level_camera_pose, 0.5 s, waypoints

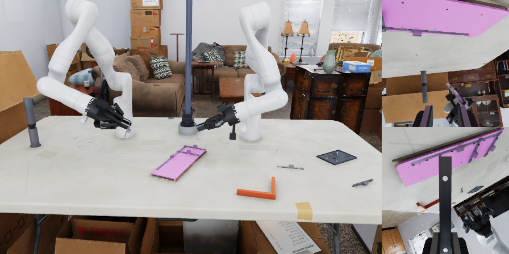R -257 384 1141, 89 45 -4, 27 -46 85, 10. L 47 407 1170, -92 39 4, -8 -10 -99, 26. Camera 585, 0 33 94, 100 0 0
R436596535589545496527454585010 L512602542408539504492490401026

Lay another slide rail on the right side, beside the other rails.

R462591538598521496510476597000 L509597537400505505495498400026
